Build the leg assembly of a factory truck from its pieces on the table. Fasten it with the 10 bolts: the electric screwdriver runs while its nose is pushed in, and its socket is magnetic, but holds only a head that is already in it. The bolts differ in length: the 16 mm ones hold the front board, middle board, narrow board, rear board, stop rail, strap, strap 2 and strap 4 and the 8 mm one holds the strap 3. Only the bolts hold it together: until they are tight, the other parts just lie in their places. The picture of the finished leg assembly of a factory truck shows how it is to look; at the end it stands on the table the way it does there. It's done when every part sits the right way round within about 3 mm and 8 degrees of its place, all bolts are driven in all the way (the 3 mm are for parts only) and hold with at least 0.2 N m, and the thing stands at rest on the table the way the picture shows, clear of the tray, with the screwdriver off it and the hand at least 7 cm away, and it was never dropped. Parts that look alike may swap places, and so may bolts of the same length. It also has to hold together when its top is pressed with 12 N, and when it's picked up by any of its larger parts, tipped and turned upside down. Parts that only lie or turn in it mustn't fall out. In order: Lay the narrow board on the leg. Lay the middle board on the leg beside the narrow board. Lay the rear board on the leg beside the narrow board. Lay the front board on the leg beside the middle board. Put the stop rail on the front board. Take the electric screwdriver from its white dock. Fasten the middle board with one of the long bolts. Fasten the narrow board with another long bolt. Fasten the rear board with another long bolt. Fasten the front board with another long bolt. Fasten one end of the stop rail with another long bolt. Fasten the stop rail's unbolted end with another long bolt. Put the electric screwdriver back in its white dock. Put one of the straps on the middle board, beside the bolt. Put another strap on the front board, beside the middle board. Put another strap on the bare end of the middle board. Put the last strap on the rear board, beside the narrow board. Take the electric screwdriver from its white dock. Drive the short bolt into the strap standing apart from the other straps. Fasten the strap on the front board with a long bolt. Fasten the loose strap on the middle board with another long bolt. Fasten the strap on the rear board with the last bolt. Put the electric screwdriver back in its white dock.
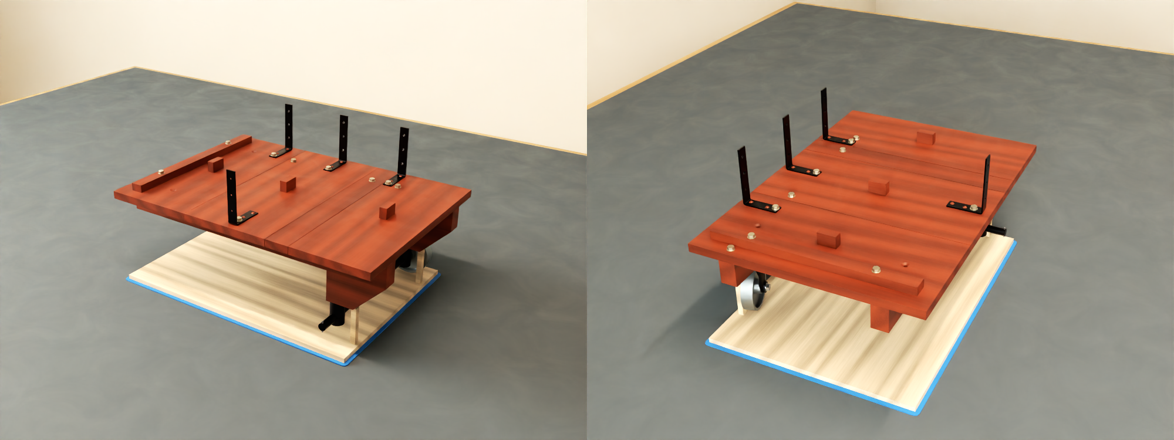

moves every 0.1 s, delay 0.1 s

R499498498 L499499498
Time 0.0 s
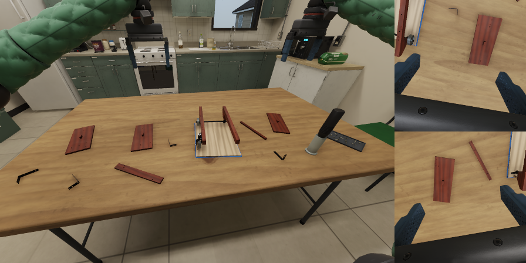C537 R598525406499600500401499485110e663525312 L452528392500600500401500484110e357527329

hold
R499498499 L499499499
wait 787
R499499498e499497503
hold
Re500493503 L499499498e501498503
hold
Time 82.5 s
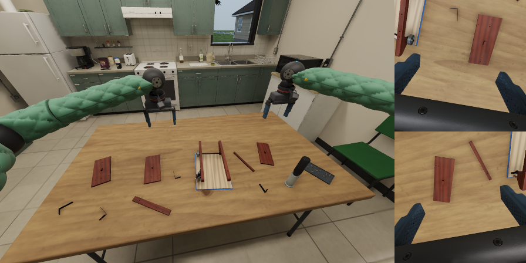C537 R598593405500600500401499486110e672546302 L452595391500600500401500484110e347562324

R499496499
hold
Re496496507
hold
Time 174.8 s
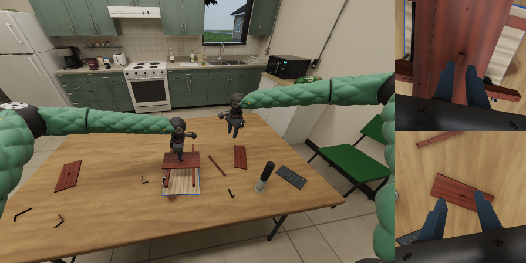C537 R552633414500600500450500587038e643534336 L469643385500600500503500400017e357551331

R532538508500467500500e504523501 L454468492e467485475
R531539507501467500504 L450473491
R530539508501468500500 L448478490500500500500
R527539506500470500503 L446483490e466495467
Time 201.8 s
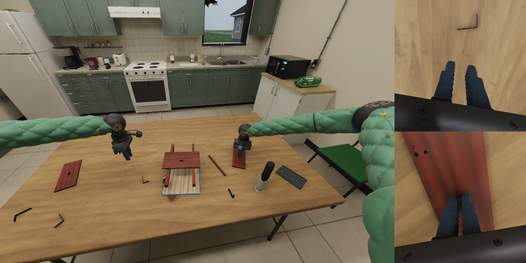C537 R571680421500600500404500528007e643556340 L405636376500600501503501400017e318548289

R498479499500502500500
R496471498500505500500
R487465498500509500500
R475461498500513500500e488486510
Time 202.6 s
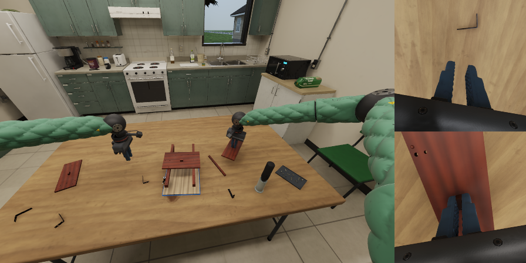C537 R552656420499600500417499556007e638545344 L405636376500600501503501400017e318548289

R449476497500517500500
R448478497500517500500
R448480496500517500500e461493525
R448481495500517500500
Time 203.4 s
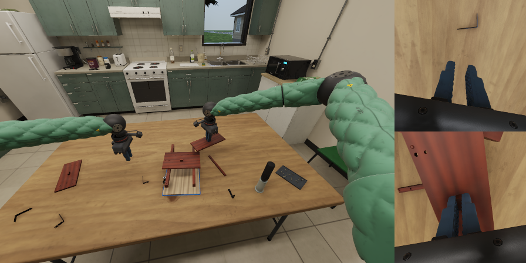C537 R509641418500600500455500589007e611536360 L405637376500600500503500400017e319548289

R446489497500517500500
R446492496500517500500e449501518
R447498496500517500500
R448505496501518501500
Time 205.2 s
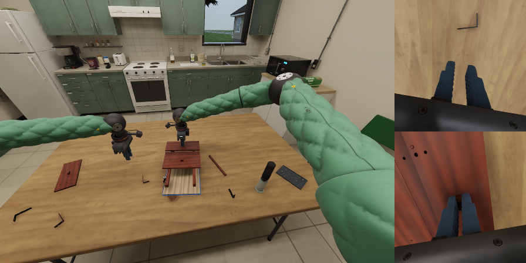C537 R473652416500600500498500600007e579542370 L405636376500600501503501400017e319548289

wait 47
R501499499
R502500499
R502502499501500500500
R502503498
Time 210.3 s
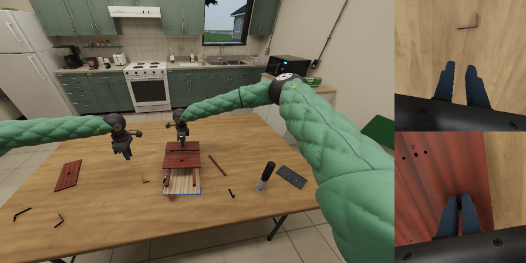C537 R473652416500600500498500600007e579543370 L405636376500600501503501400017e319548289

R501502498
R501501498
R501500499
R501500499
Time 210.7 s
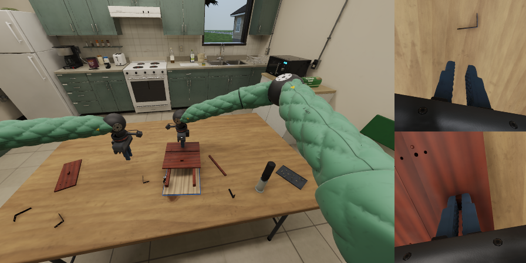C537 R473654416500600501498499600007e579543370 L405636376500600501503501400017e319548289

R501501499
R501502499
R502502499
hold
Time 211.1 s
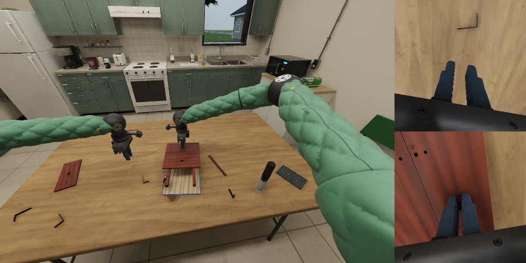C537 R473655416500600501498499600007e579544371 L405636376500600501503501400017e319548289

hold
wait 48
R501501499500500500514 L499499499500499500500
R501501499500500500510 L492499500500496500500
R501499499 L482500500500491500505
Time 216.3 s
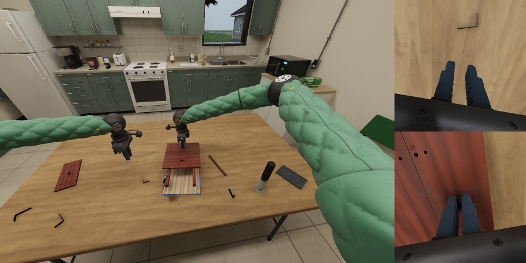C537 R473655416500600500498500600021e578544371 L404637376500600500505500400017e319548288

R501491499 L468500501500484500500
R502483499 L457501501500478500507
R504475499 L449501501500475501500e489503479
R509470498e505488498 L446502501500473501503
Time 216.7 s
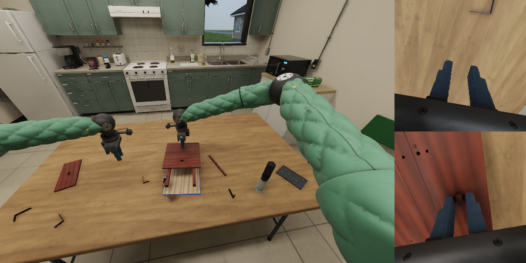C537 R474649416500600501498499600017e581541370 L388637377500600500533500405024e314549279

R521466497 L445501502500472501500
R533463498 L446501503500473500503
R544470496 L446505502500473500500
R548473496 L447504503500473501503
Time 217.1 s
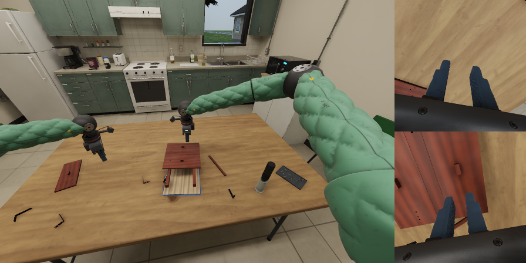C537 R486637415500600501498499600017e594533366 L364640378500600500567500426030e309551269

R550478495e537491486 L446504502500473501500
R552481495 L444505502500473501503
R552483495 L444505502500473501500
R552486495e536499483 L447505503500473501503e500504500
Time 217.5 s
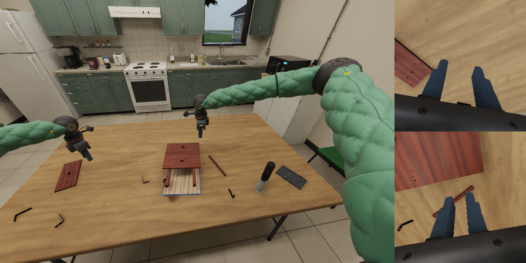C537 R506629413500600501498499600017e613529358 L341642380500600499590500457036e307553262

R553489495 L447506503501473500500
R555493495 L446508503501473500503
R553501494e532506481 L447511502500473501500
R548509495 L448512503500473501503e504505514
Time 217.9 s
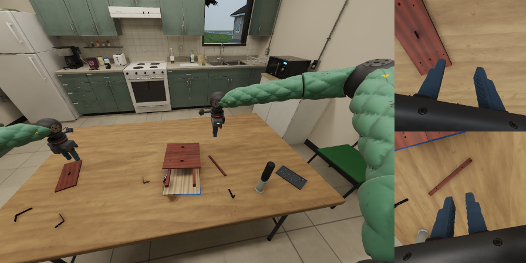C537 R528626411500600501498499600017e630528348 L318647382500600500600500495042e306555260

R534521496 L449517503500472501500
R518527497 L454522503500473501500
R507524499 L465531501500476501500
R502515500 L478532501500481501500
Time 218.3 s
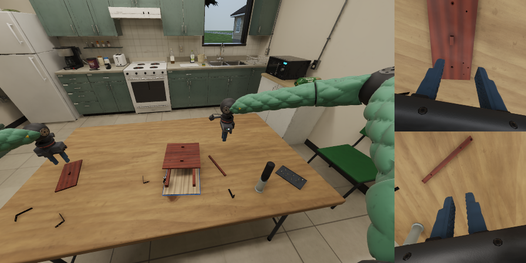C537 R537636410500600500498500600017e635533345 L299657383500600499594500533045e307558264

R501507499 L490526499500488501500
L499515499
R502498498 L502505499501499501500
hold
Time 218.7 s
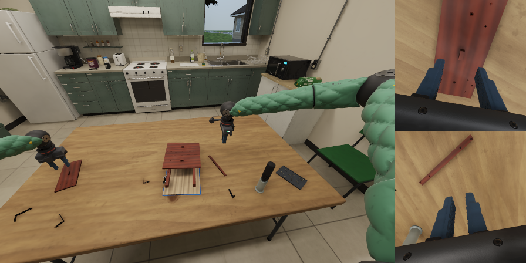C537 R538638410500600501498499600017e636534345 L296665383500600499590501544045e308561266

hold
hold
hold
hold
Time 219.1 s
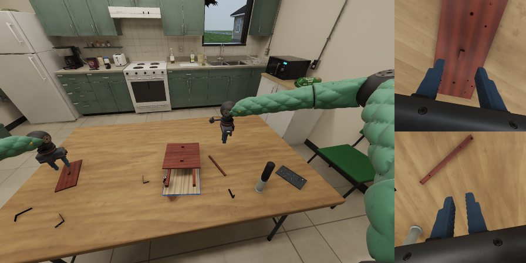C537 R537638410500600501498499600017e635534345 L296665383499600499590501544045e308562266

hold
hold
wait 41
L501498499500500500494
L501501499
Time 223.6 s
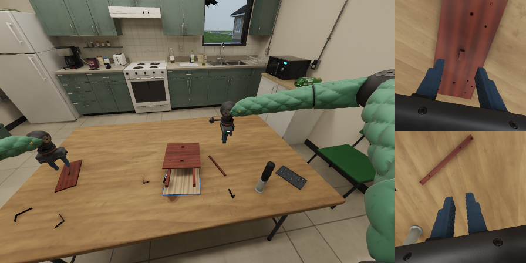C537 R537638410500600501498499600017e636534345 L296665383499600500590501544045e308562266

L501507499500500500487
L502515499
L502521499500500500495
L502521499e508511518
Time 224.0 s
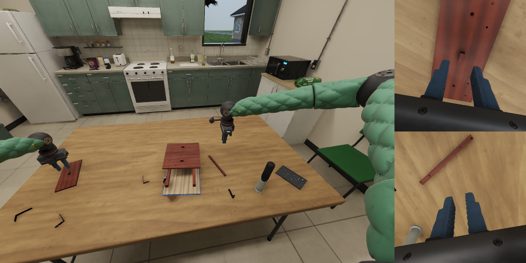C537 R537638410500600501498499600017e635534345 L296670383500600499590501544027e309564268

L502520499500500500497
L502514499
L502511499
L500505499
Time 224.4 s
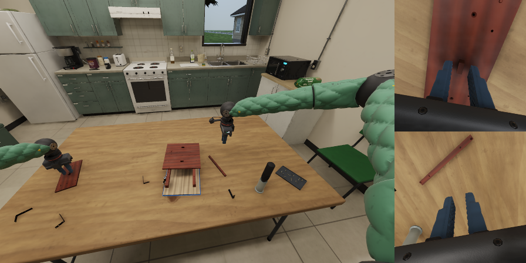C537 R537639410500600501498499600017e636534345 L297679383500600499590501544024e310567270

hold
L500498499
L501498499501500500476
hold
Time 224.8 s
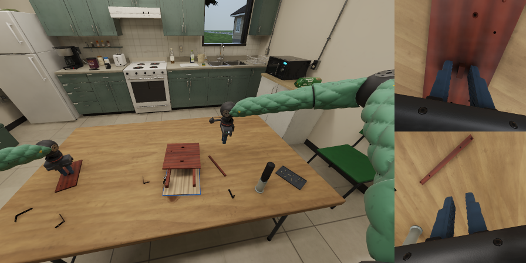C537 R537639410500600501498499600017e635534345 L296681383500600500590500543024e310568270

hold
hold
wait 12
L501496499
L501491499
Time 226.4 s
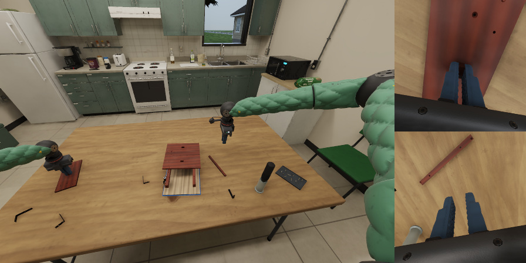C537 R537639410500600501498499600017e635534345 L296681383500600500590500543007e310568270

L502484499
L504476499500503500500
L509470498500506500500
L522468497500510500500
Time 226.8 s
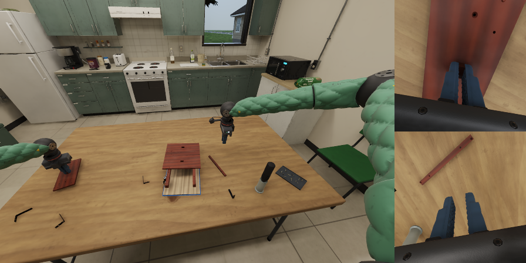C537 R538639410500600501498499600017e636534345 L297674383500600500591500541007e308564267

L535467495499513500500
L544471494499515500500
L549474494500516500500e500491502
L551479493500516500500
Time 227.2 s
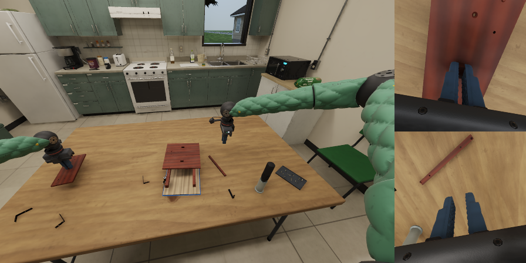C537 R537639410500600501498499600017e636535345 L312662381499600500597501523007e306559262

L551481494500516500500
L553482494500517499500
L553484494500516499500e504496513
L553485493499516500500
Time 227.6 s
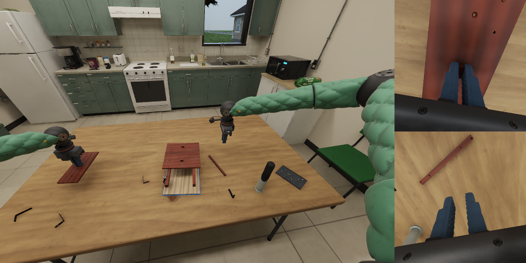C537 R537638410500600501498499600017e635534345 L332654379499600501600501499007e306556262

L554485493499516500500
L554487493500516499500
L554488493500516499500e507497520
L555488493500517500500
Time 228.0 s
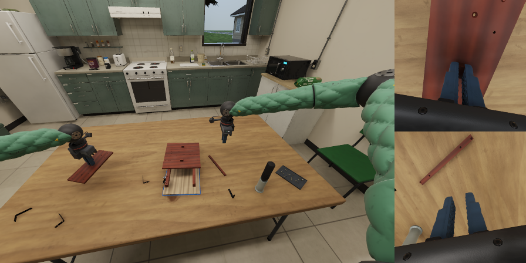C537 R537638410500600501498499600017e635534345 L355649376500600500597500476007e307555266

L553488493500516500500
L554489493500516500500
L554489493500516500500e512497528
L554490493500516500500
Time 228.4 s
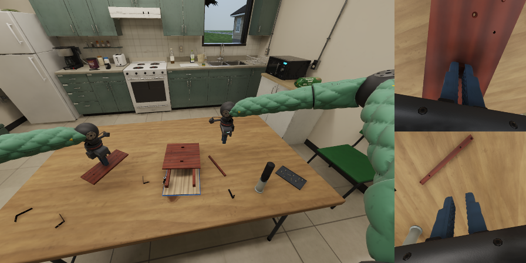C537 R537639410500600501498499600017e635534345 L376646374499600501589501454007e310554273

L554490492500516500500
L553491492500516499500e516498532
Re495506504 L553489493500516499500
L554489493500516500500e520497536
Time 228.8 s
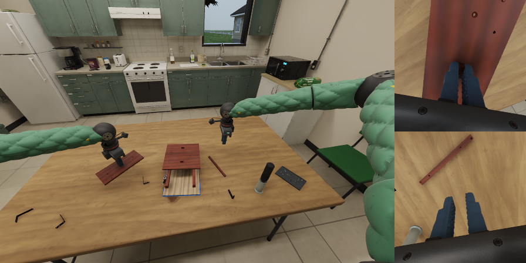C537 R537641410500600501498499600017e635535345 L398645370500600501576501435007e315554284

L553492492500516500500
L554489494500516500500
L554493493499516500500e526498540
L553494493500516500500
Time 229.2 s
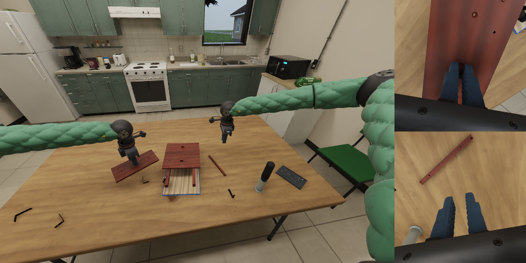C537 R537638410500600501498499600017e635534345 L421639368499600501559501419007e323550297

L555493492500516499500e530498539
L555496491500516499500
L555494492500516500500
L553497492500516500500e537502538
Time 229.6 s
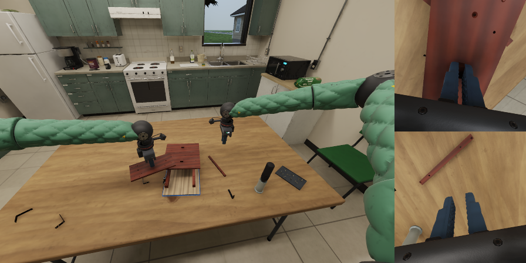C537 R537639410500600500498500600017e635534345 L443638365500600501538501408007e336550312

Re494504505 L553502492500516500500
L553507492500516500500
L549511493500516499500
L535523494500514499500
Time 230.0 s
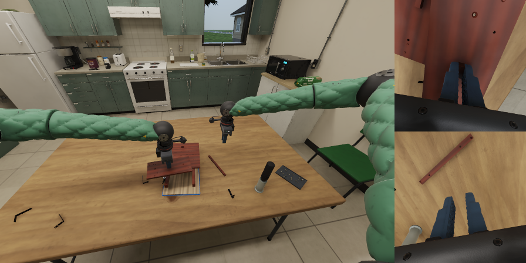C537 R537639410500600501498499600017e634534345 L465640362499600501516501401007e352551327

L520526497501510499500
L507523498500505499500
L501517498500502500500
L499507499
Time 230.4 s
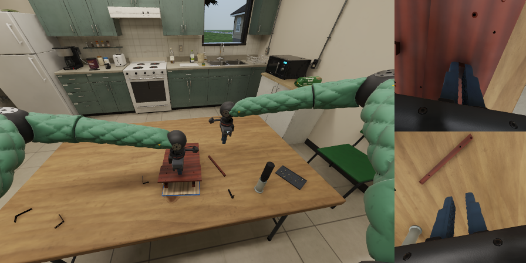C537 R536639410500600501498499600017e634534344 L473650361500600500503500400007e357557330

L500502499
hold
hold
L499498499
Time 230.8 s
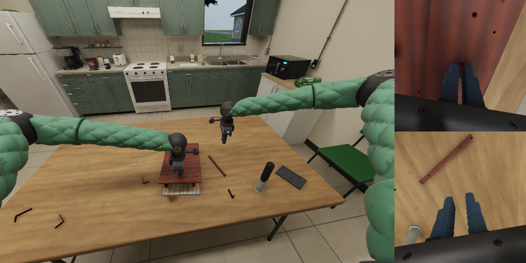C537 R537639410500600501498499600017e634534345 L473652361500600500503500400007e357558331

hold
hold
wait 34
L499499499
L498502498
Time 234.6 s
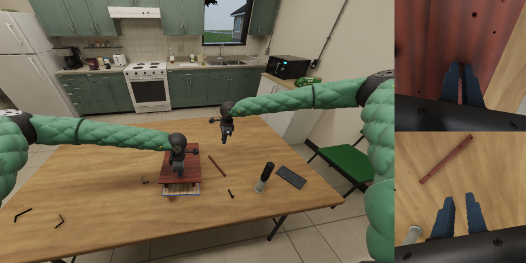C537 R537639410500600501498499600017e634534345 L473652361500600501503501400007e357558331

L497505498
L498504500
L499502501
L500501500
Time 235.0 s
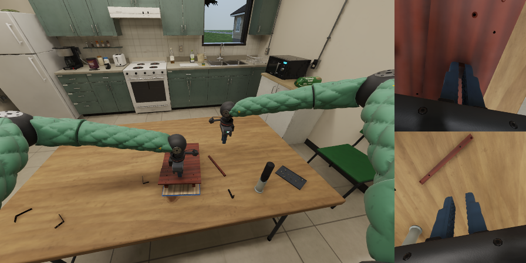C537 R537639410500600501498499600017e634534345 L473654361500600501503501400007e357559331

L500501498
L499501498
L499501498
L499502499
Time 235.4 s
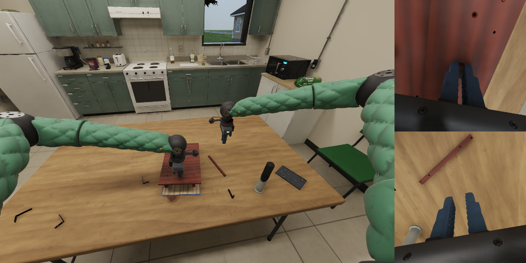C537 R537639410500600501498499600017e634534345 L472655361500600501503501400007e357560331

hold
hold
L499500499
hold
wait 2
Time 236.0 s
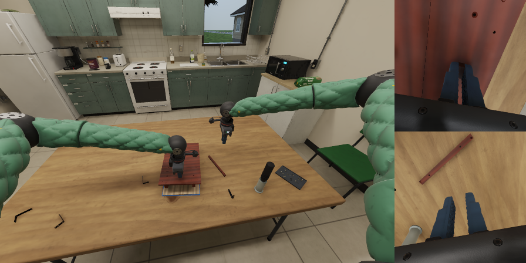C537 R537639410500600501498499600017e634534345 L472655361500600500503500400007e357560331

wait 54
L499500499500500500514
R498501498500503500500 L499500499500500500510
R497504496500508500500 L499499499
R495510494500514500500 L499494499
R494514492500519500503 L499487498
